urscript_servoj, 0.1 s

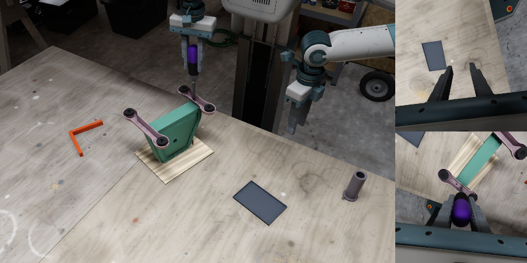R joints 101 22 -97 124 -84 81 -92, 445 -32 325, 0 1 -100, 23 -97 -1, 33. L joints 102 64 -114 131 -94 77 -37, 449 326 249, -1 0 -100, -98 22 0, 40. Torso joints 801. Base. Camera 1258 484 976, -61 -37 -70, -53 85 0
servoj([1.7629, 0.3864, -1.7000, 2.1701, -1.4612, 1.4152, -1.6055]) # right
rq_move(189) # right
servoj([1.7795, 1.1128, -1.9828, 2.2793, -1.6492, 1.3412, -0.6375]) # left
rq_move(175) # left
set_torso([0.801])
set_base([0.000, 0.000, 0.0000])

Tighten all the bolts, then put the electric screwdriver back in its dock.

servoj([1.7102, 0.5457, -1.6646, 2.2274, -1.4883, 1.3198, -1.6976]) # right
rq_move(209) # right
servoj([1.7763, 1.1106, -1.9843, 2.2794, -1.6538, 1.3392, -0.6342]) # left
set_torso([0.803])
set_base([0.000, 0.000, -0.0002])
